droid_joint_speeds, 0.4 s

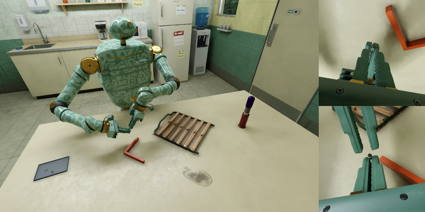R joints 31 53 -35 105 -92 63 -81, 467 -164 77, 15 85 -50, 98 -17 -1, 2. L joints 73 1 -69 80 100 -92 -2, 471 -143 109, -8 -49 -87, 98 -17 1, 12. Torso joints 258. Base. Camera 1150 -319 692, -73 40 -55, 50 87 -3

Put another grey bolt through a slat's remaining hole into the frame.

[0.00, 0.00, 0.00, 0.00, 0.00, 0.00, 0.00, 0.96, -0.04, -0.05, -0.01, -0.08, -0.06, 0.05, -0.06, 0.80, 0.000, 0.000, 0.000, 0.000]
